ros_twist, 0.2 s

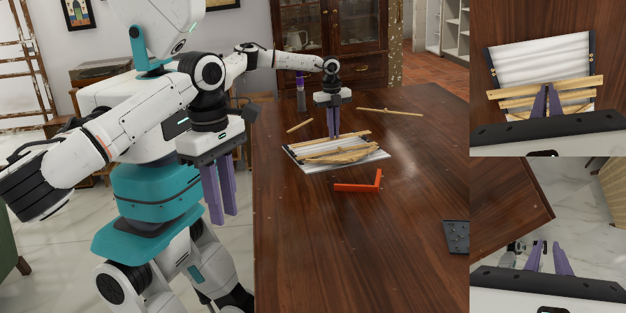R 376 -242 268, 0 0 -100, -16 -99 0, 27. L 258 697 66, -1 0 -100, 75 66 0, 7. Base. Camera 795 -831 663, -50 78 -37, 86 49 -13

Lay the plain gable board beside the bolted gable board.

right_twist: {linear: {x: 0.000, y: 0.000, z: 0.000}, angular: {x: 0.00, y: 0.00, z: 0.00}}
right_gripper: {position: 0.027}
left_twist: {linear: {x: 0.005, y: -0.002, z: -0.021}, angular: {x: 0.00, y: 0.00, z: 0.00}}
left_gripper: {position: 0.000}
cmd_vel: {linear: {x: 0.000, y: 0.000}, angular: {z: 0.00}}
